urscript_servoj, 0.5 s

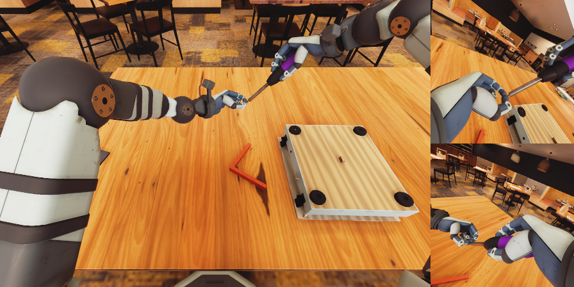R joints 129 42 69 73 46 -37 -46, 599 -168 295, -9 50 -86, 93 35 11, 25, tips 12 15 105, 18 52 106, 3 53 106, -10 46 103. L joints 128 -7 6 85 -49 17 56, 590 -98 198, -11 -98 -19, -98 7 18, 0, tips 15 -33 91, 16 -43 92, 6 -37 57, -8 -35 51. Torso joints 588. Base. Head 0 50. Camera 132 -2 557, 64 0 -77, 0 -100 0
servoj([2.2485, 0.7295, 1.1969, 1.2792, 0.7948, -0.6377, -0.8105]) # right
rq_move(176) # right
set_thumb([0.012, 0.015, 0.105]) # right
set_index([0.018, 0.052, 0.106]) # right
set_middle([0.003, 0.053, 0.106]) # right
set_ring([-0.010, 0.046, 0.103]) # right
servoj([2.2351, -0.1268, 0.1071, 1.4895, -0.8613, 0.2939, 0.9747]) # left
rq_move(255) # left
set_thumb([0.015, -0.033, 0.091]) # left
set_index([0.016, -0.043, 0.092]) # left
set_middle([0.006, -0.037, 0.057]) # left
set_ring([-0.008, -0.035, 0.051]) # left
set_torso([0.588])
set_base([0.000, 0.000, 0.0000])
set_head([-0.0007, 0.8718])

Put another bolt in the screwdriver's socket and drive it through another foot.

servoj([2.2525, 0.7279, 1.1947, 1.2752, 0.7978, -0.6409, -0.8130]) # right
rq_move(224) # right
set_thumb([0.014, 0.037, 0.099]) # right
set_index([0.016, 0.042, 0.102]) # right
set_middle([0.004, 0.043, 0.101]) # right
servoj([2.2249, -0.1200, 0.1047, 1.4941, -0.8726, 0.3012, 0.9615]) # left
set_thumb([0.014, -0.036, 0.089]) # left
set_index([0.016, -0.041, 0.091]) # left
set_middle([0.005, -0.037, 0.057]) # left
